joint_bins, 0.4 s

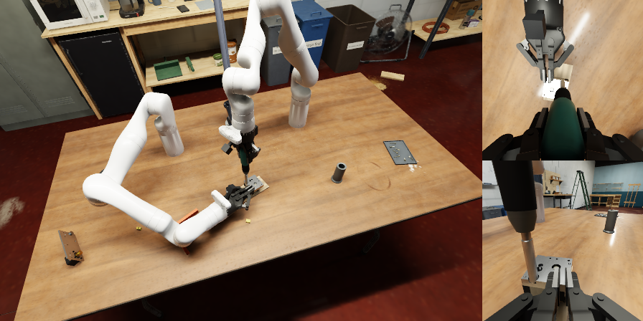R joints -30 96 -65 82 2 63 113, 444 -52 63, -47 86 -18, 88 48 0, 6. L joints 68 32 33 84 -18 69 -153, 395 -47 221, 1 -1 -100, -86 -51 0, 36. Camera 1001 -186 923, -64 13 -76, 26 96 -5

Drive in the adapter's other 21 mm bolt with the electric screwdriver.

128 128 128 128 128 128 128 25 128 128 128 128 128 127 128 1
